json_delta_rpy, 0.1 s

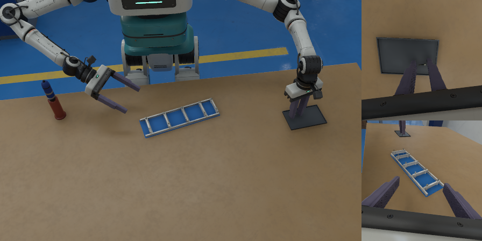R 391 -93 853, 33 85 -42, 93 -36 0, 109. L 439 557 785, 0 0 -100, 38 -93 0, 26. Base. Camera 1350 150 1920, -62 -3 -78, 1 100 -5

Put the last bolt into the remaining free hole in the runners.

{"left": {"position": {"x": -0.2, "y": -0.1, "z": -0.4}, "rotation": {"roll": -0.1, "pitch": 0.5, "yaw": -5.7}, "grip": 0.23}}
